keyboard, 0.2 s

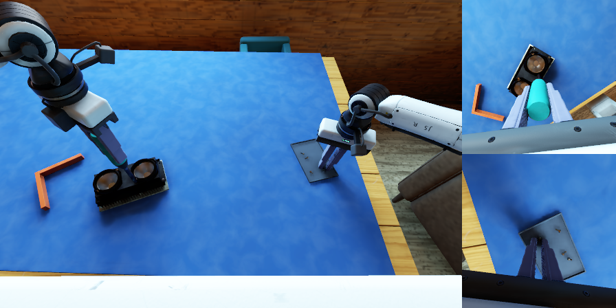R 291 590 358, -1 100 0, -94 -1 34, 10. L -262 410 281, 0 100 -1, 86 -1 -52, 33. Base. Head 0 56. Camera 605, 0 83 56, 100 0 0

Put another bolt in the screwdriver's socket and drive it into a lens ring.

R> x10 L> x33
